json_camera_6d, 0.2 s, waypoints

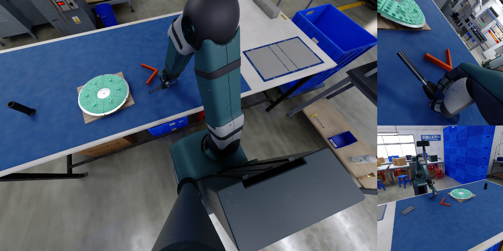R -140 -254 785, 5 33 94, -60 -75 29, 24, tips 16 28 123, 21 67 125, 5 68 125. Base. Camera 686, 0 -36 -93
{"arm": {"position": [-0.140, -0.254, 0.785], "rotation": [-0.801, 0.578, -0.155, -0.596, -0.748, 0.292], "gripper": 0.024, "thumb": [0.016, 0.028, 0.123], "index": [0.021, 0.067, 0.125], "middle": [0.005, 0.068, 0.125]}, "base": [0.000, 0.000, 0.000]}

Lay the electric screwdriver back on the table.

{"arm": {"position": [-0.139, -0.253, 0.790], "rotation": [-0.801, 0.579, -0.156, -0.597, -0.748, 0.291], "gripper": 0.009, "thumb": [0.018, 0.053, 0.115], "index": [0.020, 0.050, 0.120], "middle": [0.004, 0.059, 0.121]}, "base": [0.000, 0.000, 0.000]}
